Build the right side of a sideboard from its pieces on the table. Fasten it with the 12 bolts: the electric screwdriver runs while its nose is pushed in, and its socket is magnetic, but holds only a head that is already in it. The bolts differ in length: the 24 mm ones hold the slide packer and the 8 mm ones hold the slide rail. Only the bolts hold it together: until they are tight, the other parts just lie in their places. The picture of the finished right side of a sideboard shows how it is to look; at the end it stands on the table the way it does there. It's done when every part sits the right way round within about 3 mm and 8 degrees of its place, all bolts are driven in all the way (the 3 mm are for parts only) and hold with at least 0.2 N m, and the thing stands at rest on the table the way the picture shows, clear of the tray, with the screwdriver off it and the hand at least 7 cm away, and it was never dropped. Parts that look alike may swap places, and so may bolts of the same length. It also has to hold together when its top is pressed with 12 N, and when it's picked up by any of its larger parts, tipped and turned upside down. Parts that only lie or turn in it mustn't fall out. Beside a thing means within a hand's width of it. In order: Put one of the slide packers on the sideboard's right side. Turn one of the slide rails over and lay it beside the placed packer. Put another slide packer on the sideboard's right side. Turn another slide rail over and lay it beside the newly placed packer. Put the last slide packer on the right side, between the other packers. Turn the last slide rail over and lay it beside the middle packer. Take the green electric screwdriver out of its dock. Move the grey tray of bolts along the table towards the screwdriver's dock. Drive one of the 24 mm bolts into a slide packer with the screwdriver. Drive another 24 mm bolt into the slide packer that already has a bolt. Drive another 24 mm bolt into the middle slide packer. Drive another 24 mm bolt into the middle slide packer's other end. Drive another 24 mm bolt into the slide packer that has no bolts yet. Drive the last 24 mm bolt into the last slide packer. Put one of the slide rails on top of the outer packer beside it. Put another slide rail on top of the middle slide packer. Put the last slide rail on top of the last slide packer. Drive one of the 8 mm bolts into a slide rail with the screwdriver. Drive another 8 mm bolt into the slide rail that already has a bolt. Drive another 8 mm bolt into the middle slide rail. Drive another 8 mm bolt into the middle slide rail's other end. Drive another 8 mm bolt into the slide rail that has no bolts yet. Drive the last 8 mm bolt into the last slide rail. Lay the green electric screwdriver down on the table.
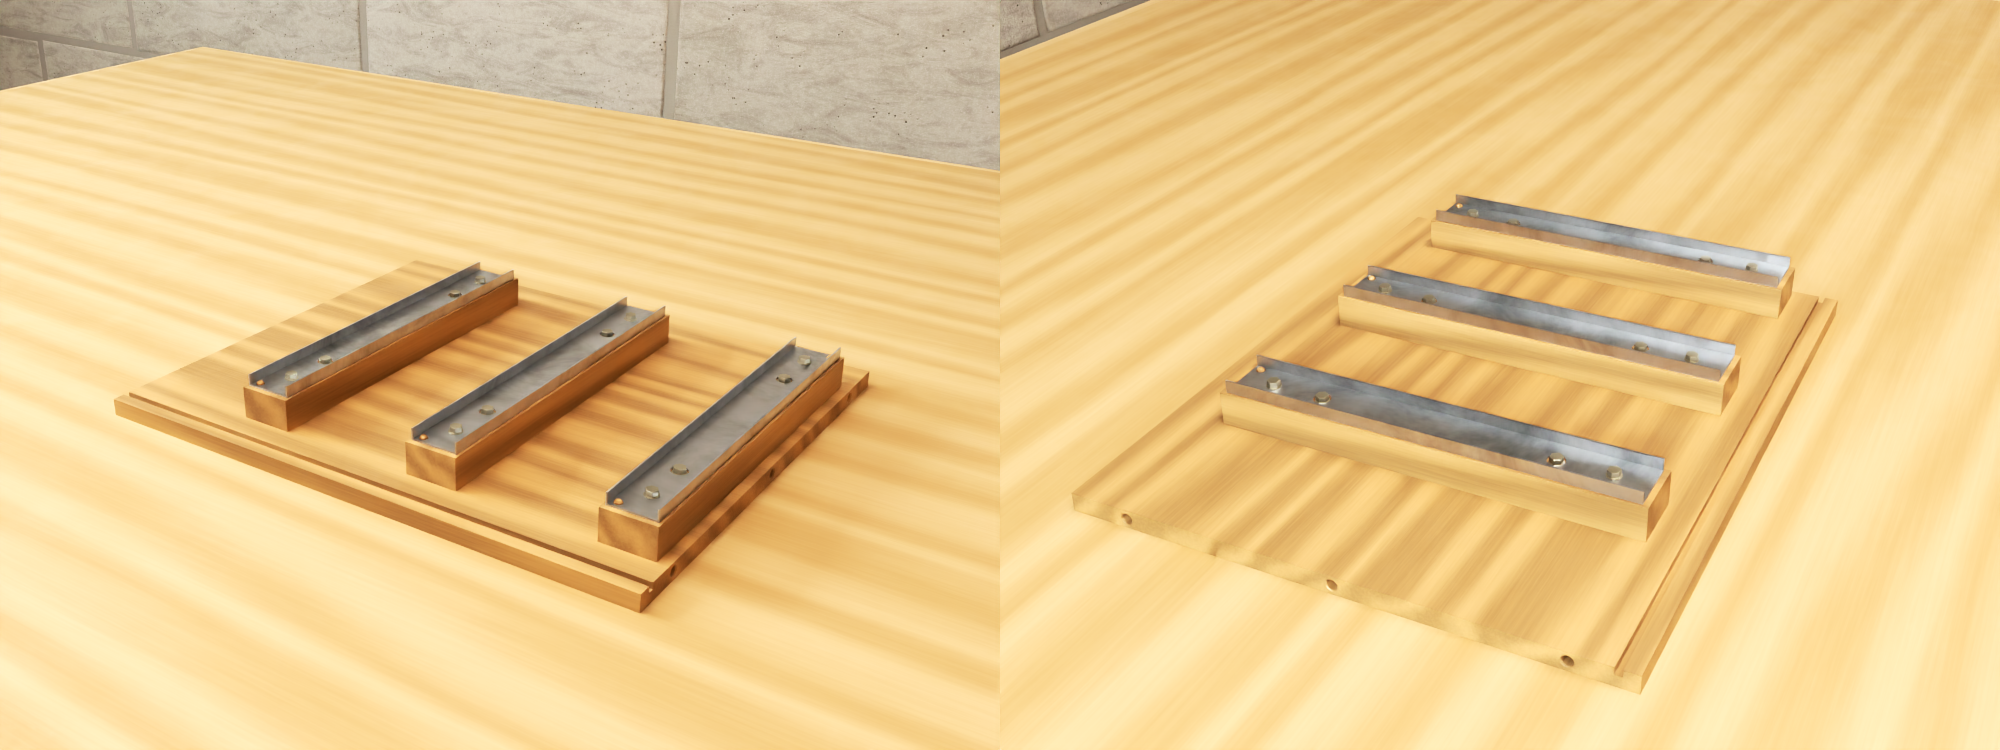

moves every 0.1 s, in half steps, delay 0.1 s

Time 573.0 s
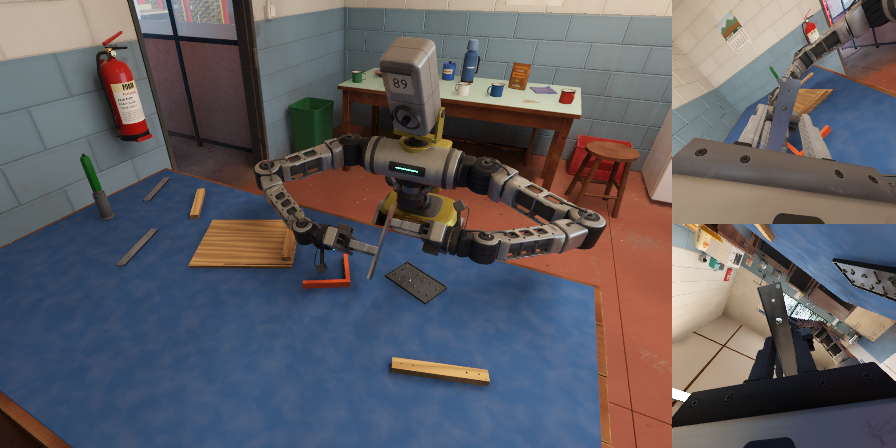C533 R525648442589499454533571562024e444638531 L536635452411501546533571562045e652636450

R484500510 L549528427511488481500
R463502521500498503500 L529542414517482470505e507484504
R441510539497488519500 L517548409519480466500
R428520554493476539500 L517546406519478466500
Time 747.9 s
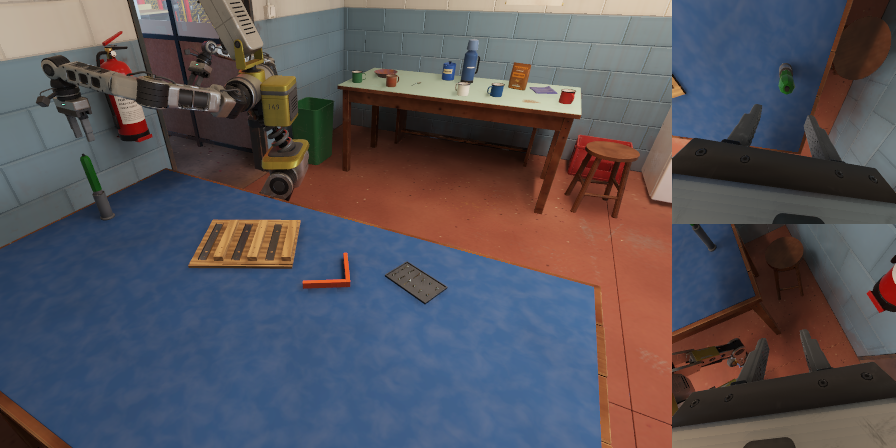C533 R326616719460576449422500562044e407599781 L292613546501600500413500549060e363574540

L493532489
L500520500
hold
hold
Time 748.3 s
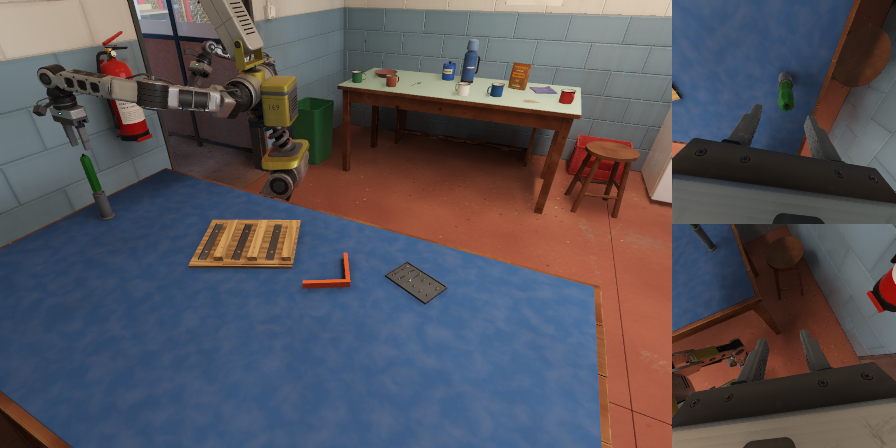C533 R326616720460576449422500562044e407600781 L292618545500600500413500548060e363575540

hold
hold
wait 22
L497506500500508500500
L497516500498520499500
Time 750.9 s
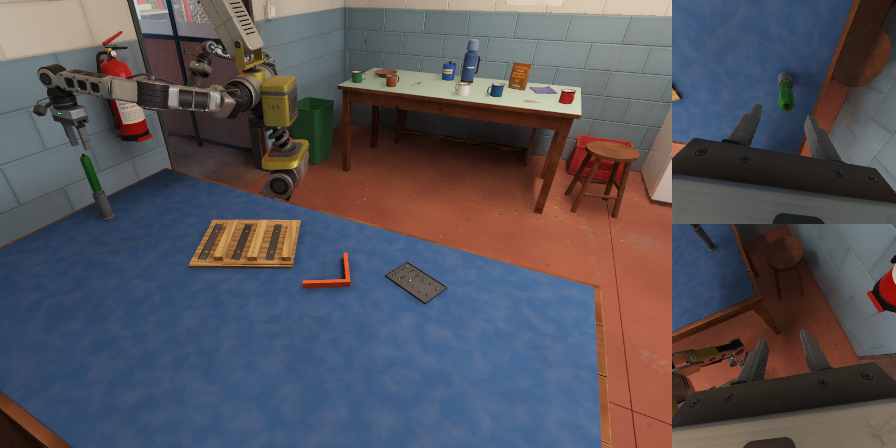C533 R326616720460576449422500562044e407600781 L292618545500600500413500549060e363575540

L496526502498530499500
L496534502500536500495
L497542500500530500500
L497552500500518500496
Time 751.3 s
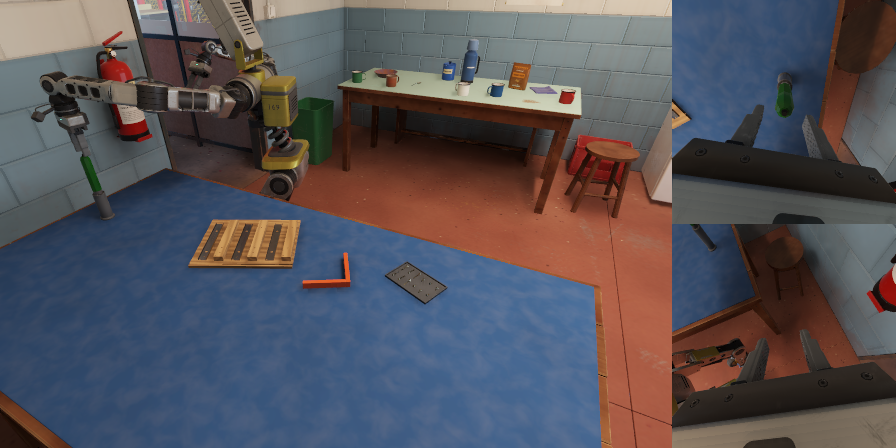C533 R326616720460576449422500562044e407600781 L291624545500600499426501568055e362577539

L498558499
L501558498502502501497
L501554498
L500548500499500502500
